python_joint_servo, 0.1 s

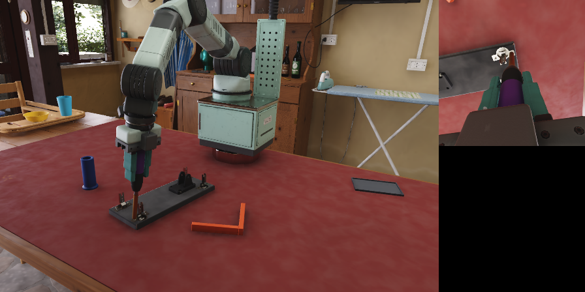R joints -2 58 14 71 -24 53 -58, 603 40 915, 3 -12 -99, 99 -15 4, 30. Camera 1125 572 1240, -82 -47 -33, -51 86 2
arm.servo_j([-0.032, 1.005, 0.236, 1.248, -0.413, 0.931, -1.010])
arm.gripper.move(0.030)

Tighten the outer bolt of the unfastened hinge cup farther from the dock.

arm.servo_j([-0.004, 1.014, 0.252, 1.232, -0.396, 0.945, -1.040])
arm.gripper.move(0.000)
